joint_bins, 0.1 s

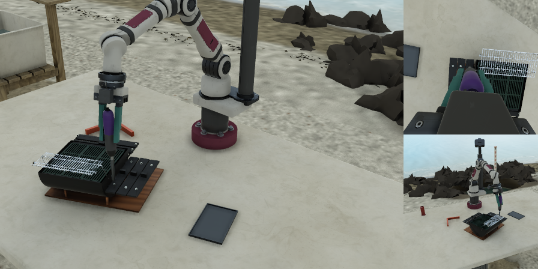R joints -2 31 77 -12 68 -45, 514 40 239, 24 10 -97, 43 -90 1, 29. Camera 1177 902 839, -68 -55 -49, -64 77 1

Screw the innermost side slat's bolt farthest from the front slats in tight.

128 129 129 129 126 128 1
